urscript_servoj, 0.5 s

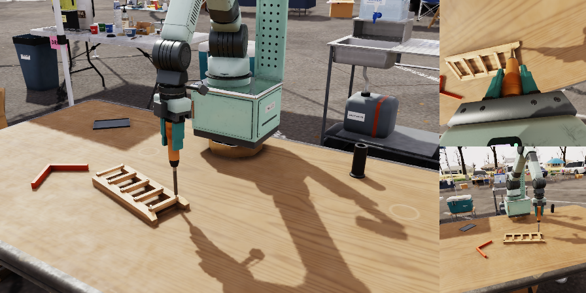R joints -18 34 -7 113 5 31 23, 448 60 194, 6 -1 -100, 27 96 1, 34. Camera 1232 675 616, -78 -47 -40, -52 86 0
servoj([-0.3115, 0.5877, -0.1277, 1.9645, 0.0941, 0.5385, 0.4009])
rq_move(163)

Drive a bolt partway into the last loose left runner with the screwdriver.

servoj([-0.3072, 0.5884, -0.1272, 1.9678, 0.0940, 0.5335, 0.3965])
rq_move(255)
